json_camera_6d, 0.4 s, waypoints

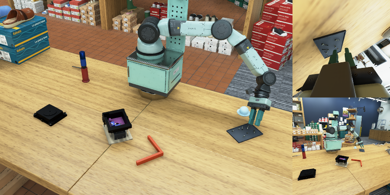R 524 122 1434, -30 95 -11, 61 10 -79, 24. Camera 973, 0 -82 -57
{"arm": {"position": [0.524, 0.122, 1.434], "rotation": [0.738, 0.297, 0.606, 0.607, 0.101, -0.788], "gripper": 0.024}}

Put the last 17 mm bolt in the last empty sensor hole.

{"arm": {"position": [0.529, 0.130, 1.440], "rotation": [0.414, 0.309, 0.856, 0.884, 0.088, -0.459], "gripper": 0.024}}
